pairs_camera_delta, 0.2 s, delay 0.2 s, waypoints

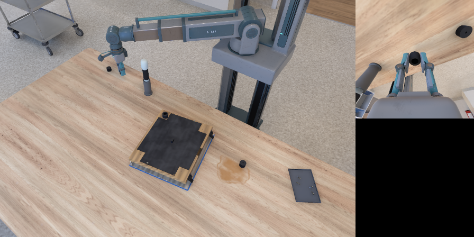R -313 -265 1506, 2 65 76, -47 -66 58, 27. Base. Camera 1032, -2 -65 -76

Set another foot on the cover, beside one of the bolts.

position x=+19 y=+35 z=-97 rotation rx=-0.1 ry=-5.8 rz=-6.9 grip=-27 | base forward=+0 left=+1 turn_left=+0.0
